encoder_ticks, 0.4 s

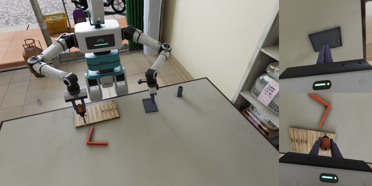R joints 87 38 -89 85 -93 89 -135, 525 -210 904, 0 0 -100, 3 -100 0, 37. L joints 62 52 -74 96 -111 88 -58, 474 302 806, 2 6 -100, -98 18 0, 2. Torso joints 357. Base. Camera 1398 -36 1761, -73 18 -66, 26 97 -2
3037,2479,1037,3015,995,3061,514,37,2759,2636,1210,3137,791,3048,1391,2,357,0,0,2048

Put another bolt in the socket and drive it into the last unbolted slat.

3032,2480,1035,3014,992,3055,512,28,2750,2602,1258,3138,876,3017,1419,0,357,0,0,2048
